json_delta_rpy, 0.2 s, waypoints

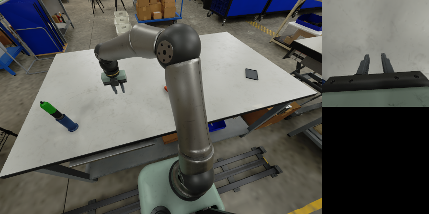R 523 236 68, 1 0 -100, -2 -100 0, 30. Base. Camera 4 131 550, 58 -15 -80, -25 -97 0

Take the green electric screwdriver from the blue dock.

{}
